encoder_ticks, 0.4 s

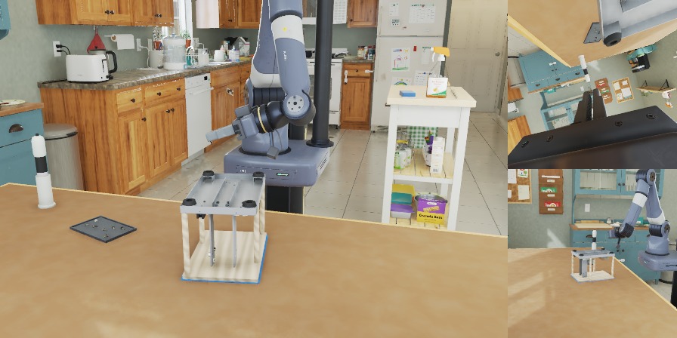R joints -30 36 114 -62 84 -28, 377 -42 243, 13 -94 -32, 99 13 0, 6. Torso joints 512. Base. Camera 1422 395 484, -92 -29 -28, -30 95 0
1708,2453,3345,1348,3005,1732,6,512,0,0,2048

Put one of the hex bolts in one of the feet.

1564,2601,3198,1370,3175,1750,0,512,0,0,2048
